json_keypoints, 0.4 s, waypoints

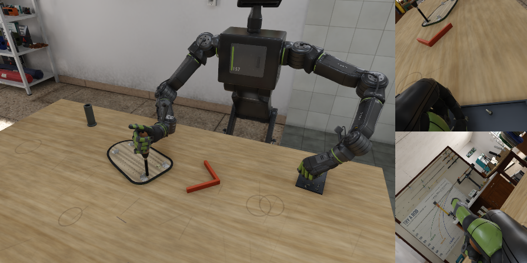R 708 -186 198, 81 58 7, 57 -81 14, 0, tips 67 94 80, 21 36 72, 5 31 63, -11 30 66, -29 44 74. L 443 349 21, -15 -5 -99, -32 95 0, 0, tips 18 -40 106, 19 -54 107, 6 -44 66, -10 -42 59, -22 -41 54. Base. Camera 1330 255 728, -78 -32 -54, -38 93 0
{"right": {"points": [610.6, -255.9, 189.3, 702.1, -177.9, 196.4, 713.5, -194.1, 199.3], "thumb": [66.7, 94.4, 79.6], "index": [21.1, 35.6, 72.1], "middle": [5.4, 30.6, 62.7], "ring": [-11.3, 29.7, 65.6], "little": [-28.7, 44.2, 74.0]}, "left": {"points": [460.5, 354.8, 139.9, 439.8, 358.7, 21.3, 446.2, 339.7, 21.3], "thumb": [17.9, -40.4, 105.5], "index": [19.0, -53.6, 107.1], "middle": [6.3, -43.8, 66.4], "ring": [-10.2, -41.9, 59.2], "little": [-21.7, -40.9, 53.8]}, "base": [0.0, 0.0, 0.000]}

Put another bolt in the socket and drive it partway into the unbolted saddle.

{"right": {"points": [610.7, -255.7, 190.6, 702.3, -177.7, 197.0, 713.7, -193.9, 199.9], "thumb": [64.1, 95.4, 80.6], "index": [21.3, 36.3, 68.7], "middle": [4.7, 33.0, 59.3], "ring": [-11.6, 31.8, 60.6], "little": [-28.7, 43.9, 72.3]}, "left": {"points": [460.0, 354.6, 131.0, 439.4, 358.5, 12.4, 445.7, 339.5, 12.4], "thumb": [18.0, -42.3, 104.5], "index": [19.4, -52.1, 106.1], "middle": [6.2, -43.9, 66.1], "little": [-21.1, -40.9, 53.6]}, "base": [0.1, 0.1, 0.000]}
